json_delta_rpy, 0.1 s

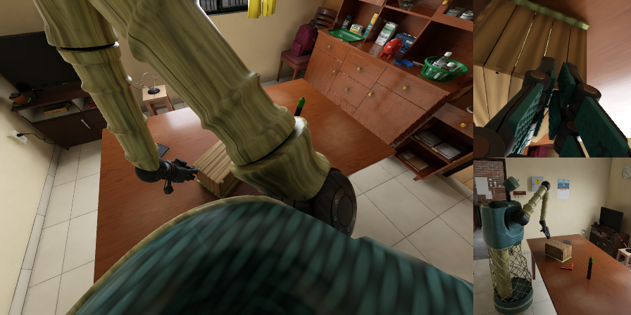R 487 -207 190, 6 -51 -86, 99 10 1, 6. Base. Head -50 54. Camera 97 -55 818, 38 -45 -81, -76 -65 0

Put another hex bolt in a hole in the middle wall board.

{"arm": {"position": {"x": -6.5, "y": -1.0, "z": -3.9}, "rotation": {"roll": -1.1, "pitch": 0.0, "yaw": -0.8}, "grip": 0.00}}
